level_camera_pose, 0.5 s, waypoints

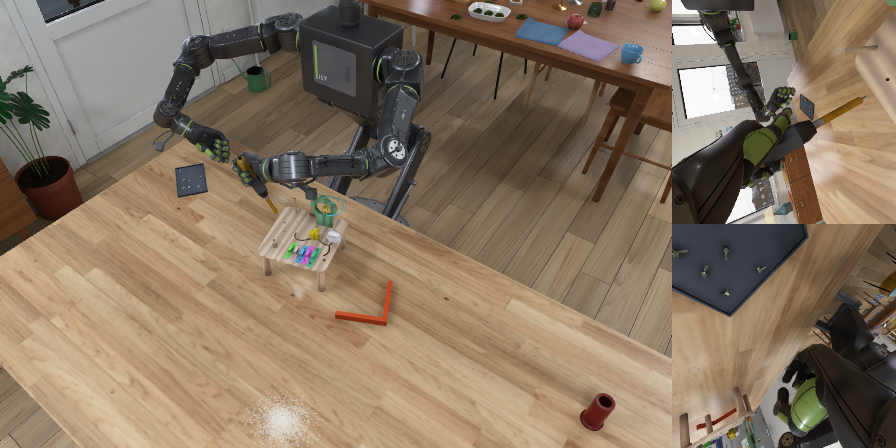R -364 1010 1268, 66 22 -72, 45 65 61, 0, tips 18 36 106, 18 58 108, 7 43 74, -10 40 66, -21 39 59. L -269 877 996, -80 58 -11, 10 -4 -99, 0, tips 65 -96 79, 21 -34 78, 5 -29 62, -11 -28 57, -27 -37 67. Base. Camera 1890, -1 71 70, 100 2 0
R409753567566522428545565561000t500500500i500500500m500500500r500500500l500500500 L433719499420558489510496401000t500500500i500500500m500500500r500500500l500500500 B500500500

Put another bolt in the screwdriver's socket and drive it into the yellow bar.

R404756569571530436514583554001i500501500m499500500 L446721474421557477526497403000t499500501i500500496m500499498r500499497l500500498
